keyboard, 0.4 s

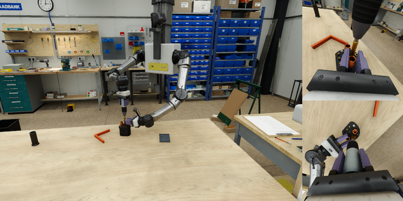R -209 436 1244, 0 100 0, -80 0 60, 37. L -183 577 1233, -91 18 37, 38 0 93, 20. Base. Camera 689, 0 32 95, 100 1 0

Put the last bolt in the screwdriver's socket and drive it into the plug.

R> a1 r36 x37 L> x20
